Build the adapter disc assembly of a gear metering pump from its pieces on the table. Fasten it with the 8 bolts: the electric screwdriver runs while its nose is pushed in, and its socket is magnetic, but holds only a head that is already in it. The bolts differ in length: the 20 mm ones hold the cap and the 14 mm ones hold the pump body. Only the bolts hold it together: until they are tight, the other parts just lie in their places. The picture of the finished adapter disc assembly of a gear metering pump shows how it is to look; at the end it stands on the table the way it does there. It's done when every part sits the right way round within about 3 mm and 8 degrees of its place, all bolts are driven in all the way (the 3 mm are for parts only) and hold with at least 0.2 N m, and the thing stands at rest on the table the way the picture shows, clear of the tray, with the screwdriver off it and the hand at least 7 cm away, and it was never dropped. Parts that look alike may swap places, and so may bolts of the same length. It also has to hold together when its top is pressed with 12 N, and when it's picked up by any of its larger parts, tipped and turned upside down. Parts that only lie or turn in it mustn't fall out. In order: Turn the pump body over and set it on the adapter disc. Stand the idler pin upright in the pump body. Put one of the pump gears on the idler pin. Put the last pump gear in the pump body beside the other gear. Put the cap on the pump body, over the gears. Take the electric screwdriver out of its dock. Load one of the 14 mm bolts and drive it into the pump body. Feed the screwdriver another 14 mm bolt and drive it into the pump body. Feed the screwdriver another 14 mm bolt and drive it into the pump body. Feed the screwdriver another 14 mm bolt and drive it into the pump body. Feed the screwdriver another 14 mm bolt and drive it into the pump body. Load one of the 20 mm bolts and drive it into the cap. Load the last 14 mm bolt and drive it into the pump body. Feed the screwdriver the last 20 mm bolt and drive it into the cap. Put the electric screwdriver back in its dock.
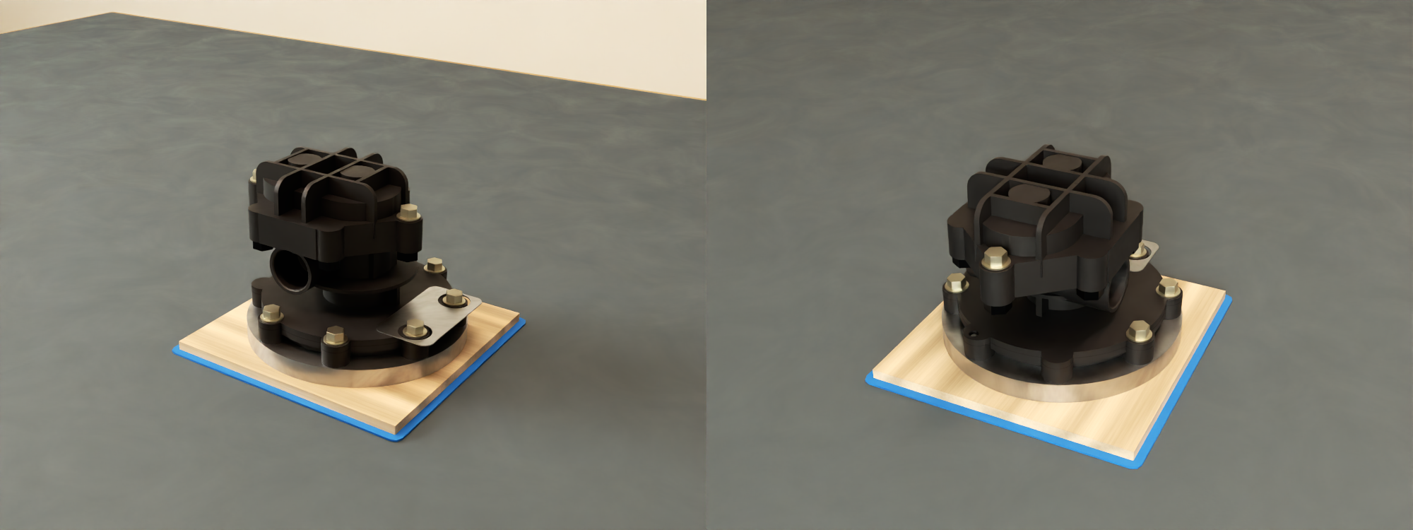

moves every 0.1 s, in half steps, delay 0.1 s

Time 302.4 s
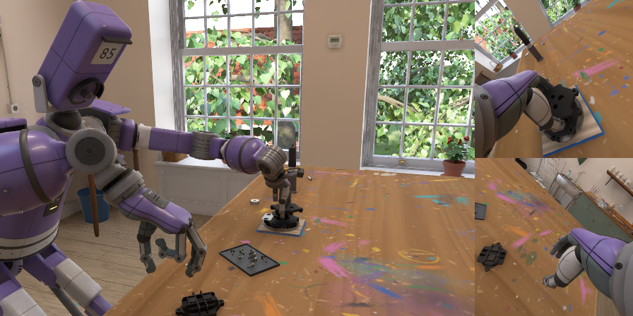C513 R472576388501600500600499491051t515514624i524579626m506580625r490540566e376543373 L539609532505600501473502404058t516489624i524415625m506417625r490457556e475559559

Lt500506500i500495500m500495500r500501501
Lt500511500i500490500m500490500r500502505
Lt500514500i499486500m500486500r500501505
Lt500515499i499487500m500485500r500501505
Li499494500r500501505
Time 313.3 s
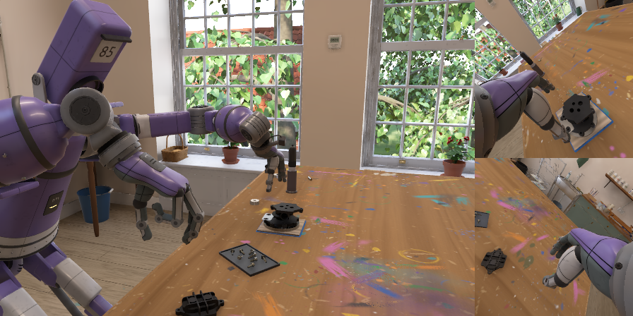C513 R471561388500600500600500492051t515514624i524579626m506580625r490540566e378536373 L532585533504600501449503414096t515511623i524398625m506396625r490460565e472539570

L492482493502536501500e486488529
L489482494502536501500
L490476492500534500500
L489484494499534502500
L491484495499536502500
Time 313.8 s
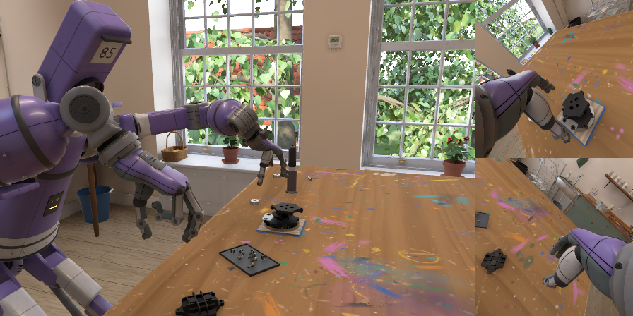C513 R471561388500600500600500492051t515514624i524579626m506580625r490540566e378537373 L529579531504600501423503436096t515511623i524398625m506396625r490460565e468536578

L491484495501536503500
L490482492502536501500
L490482492500536500500
L492484493499534502500
L492484493499534502500
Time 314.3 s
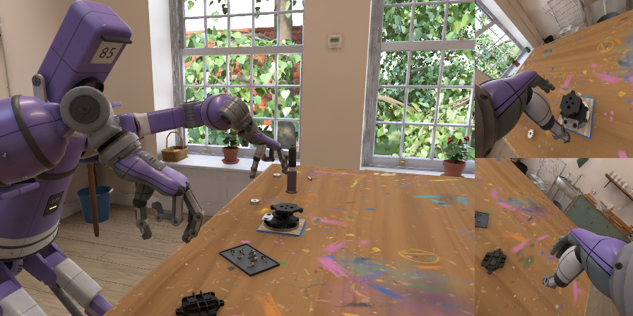C513 R471561388500600500600500492051t515514624i524579626m506580625r490540566e378537373 L527575529503600501406503465096t515511623i524398625m506396625r490460565e464536585

L492482493500536500500
L491482495500536500500
L492482493499536502500
L492482493499536502500
L491484495500534500500
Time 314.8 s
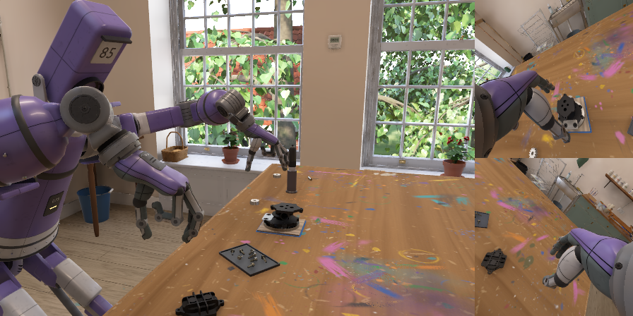C513 R471561388500600500600500492051t515514624i524579626m506580625r490540566e378537373 L524570527502600500400502498096t515511623i524398625m506396625r490460565e460536590

L491484495500536500500
L491484495499536502500
L491482495499534502500
L491482495499534502500
L492480493499536502500
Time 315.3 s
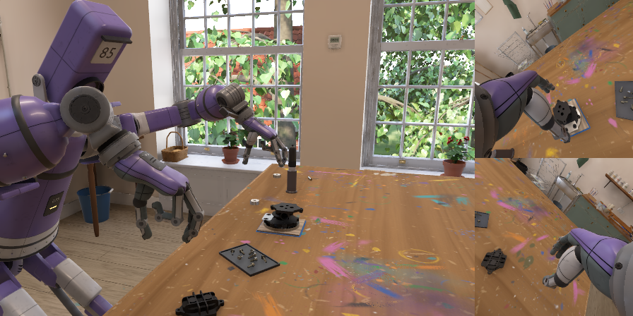C513 R471561388500600500600500492051t515514624i524579626m506580625r490540566e378537373 L522565526501600500405501531096t515511623i524398625m506396625r490460565e457536594

L492482493500534500500
L493486496500530500500
L495490496499522502500
L496492499499514502500
hold
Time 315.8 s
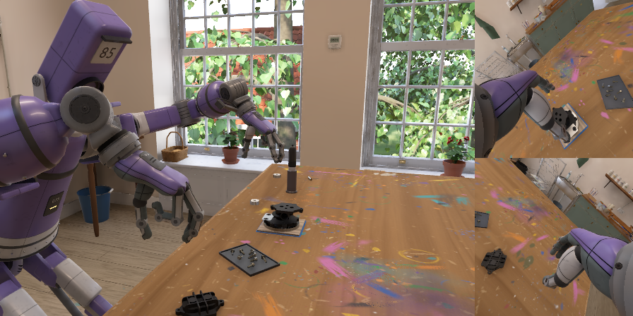C513 R471561388500600500600500492051t515514624i524579626m506580625r490540566e378537373 L520561525500600500417500555096t515511623i524398625m506396625r490460565e456536595

hold
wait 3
B500501500
B500502501
B500504501
B501506501
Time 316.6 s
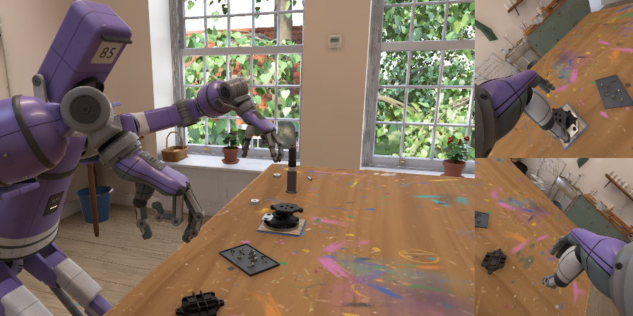C513 R471561389500600500600500492051t515514624i524579626m506580625r490540566e378537374 L520561525500600500418500557096t515511623i524398625m506396625r490460565e456536595

B501507501
B501509502
B501510503
B501512503
B501514503
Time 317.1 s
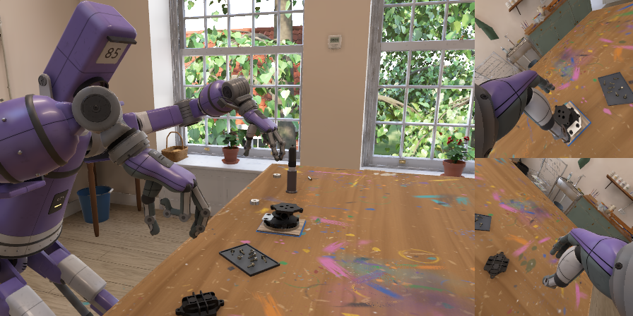C513 R474561393500600500600500493051t515514624i524579626m506580625r490540566e381537378 L521561530500600500417500556096t515511623i524398625m506396625r490460565e457536600

B502515503
B502516504
B502518504
B502520505
B502521505
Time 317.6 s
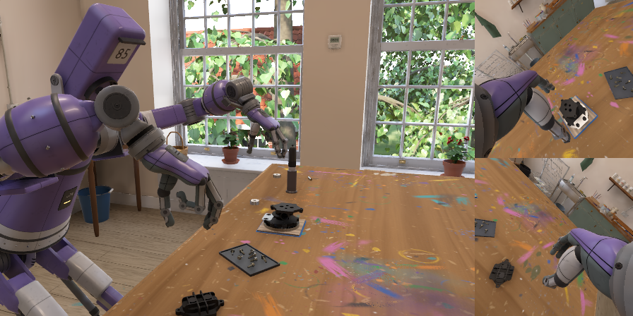C513 R479561402500600500600500494051t515514624i524579626m506580625r490540566e387537386 L525561540500600500416500555096t515511623i524398625m506396625r490460565e460536609

B502522505
B502524505
B502525506
B503526506
B503528506
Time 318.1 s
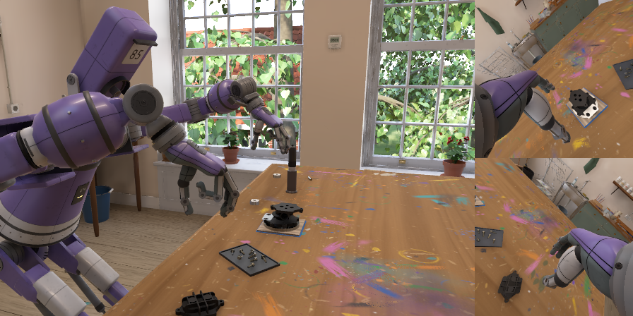C513 R486561416500600500600500496051t515514624i524579626m506580625r490540566e394537398 L529561554500600500415500553096t515511623i524398625m506396625r490460565e463536622

B503529507
B503530507
B503531507
B503532507
B503533508
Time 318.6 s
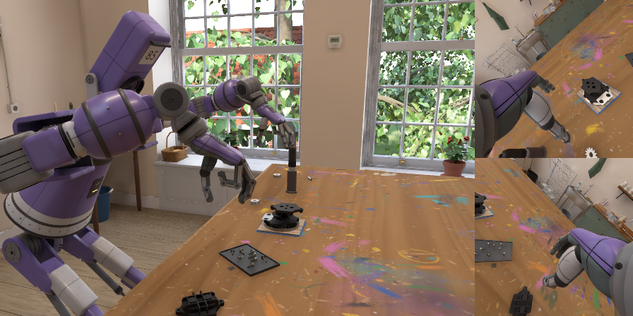C513 R495561434500600500600500499051t515514624i524579626m506580625r490540566e404537413 L535561573500600500414500551096t515511623i524398625m506396625r490460565e467536639

B503534508
B503534508
B504535508
B504536508
B504538509
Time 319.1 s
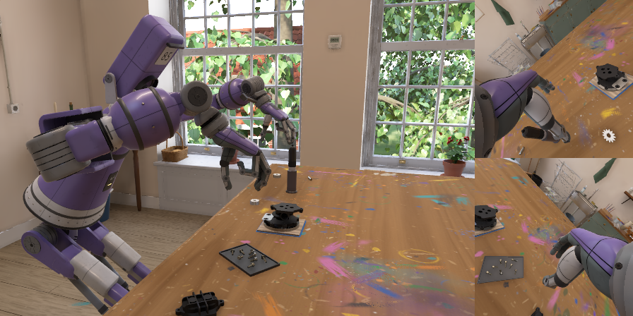C513 R505561455500600500600500502051t515514624i524579626m506580625r490540566e414537431 L540561595500600500412500548096t515511623i524398625m506396625r490460565e470536659

B504538509
B504538509
B503539509
B503540509
B504540509
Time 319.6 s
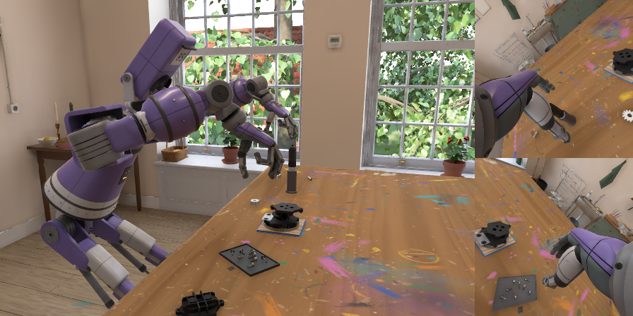C513 R516561479500600500600500505051t515514624i524579626m506580625r490540566e425537452 L546561620500600500411500545096t515511623i524398625m506396625r490460565e474536682

B504540509
B504540509
B504541510
B504540510
B504541509
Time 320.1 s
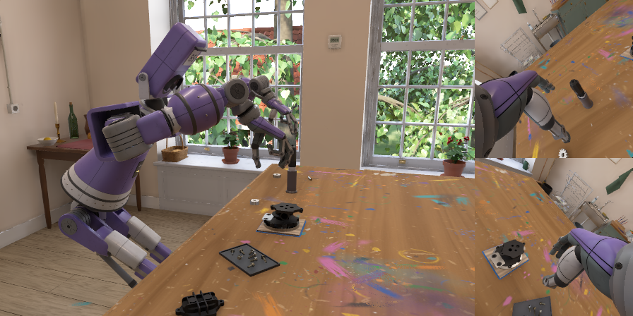C513 R526561505500600500600500509051t515514624i524579626m506580625r490540566e436537474 L551561647500600500409500542096t515511623i524398625m506396625r490460565e477536706

B504542509
B504542509
B504541510
B504540510
B504540509
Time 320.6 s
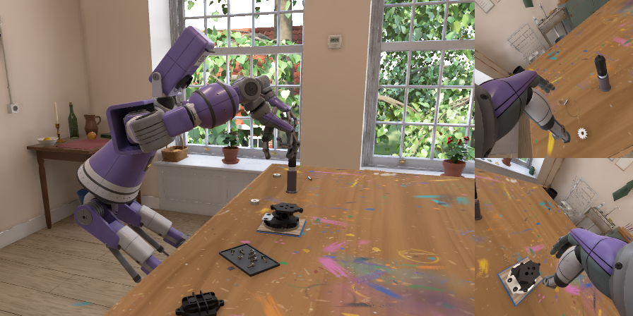C513 R535561531500600500599500512051t515514624i524579626m506580625r490540566e447537498 L555561674500600500408500539096t515511623i524398625m506396625r490460565e479536730

B504541509
B504540509
B504539509
B503539509
B503539509
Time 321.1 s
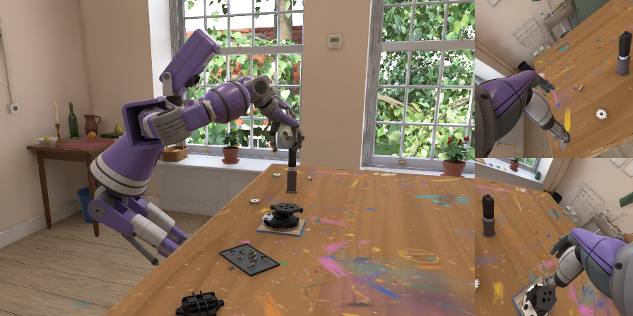C513 R543561557500600500599500516051t515514624i524579626m506580625r490540566e456537520 L558561701500600500407500536096t515511623i524398625m506396625r490460565e480536754

B504539509
B504538509
B504536508
B503535508
B503535508
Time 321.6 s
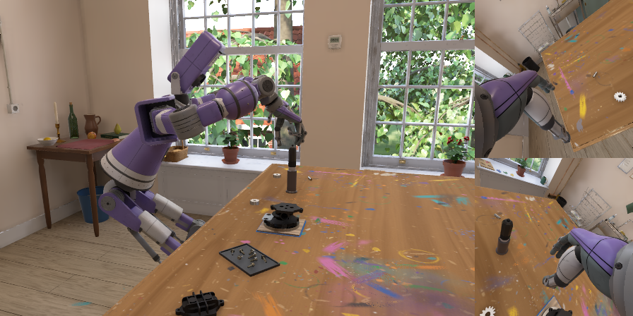C513 R550561582500600500598500519051t515514624i524579626m506580625r490540566e464537542 L560561726500600500405500533096t515511623i524398625m506396625r490460565e480536777

B503534508
B503532508
B503531507
B503530507
B503530507
